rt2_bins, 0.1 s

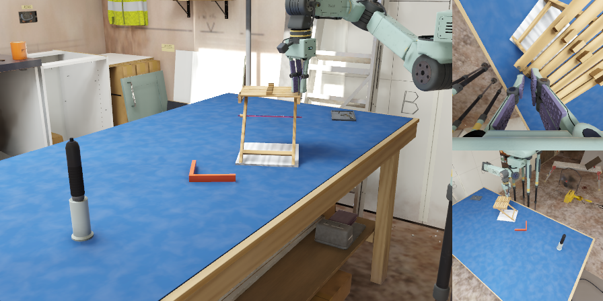R 580 185 228, -3 -3 -100, 94 -33 -2, 12. Base. Camera -122 1554 529, 56 -77 -32, -81 -58 -1

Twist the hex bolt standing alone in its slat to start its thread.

0 129 128 128 128 128 156 229 128 128 128
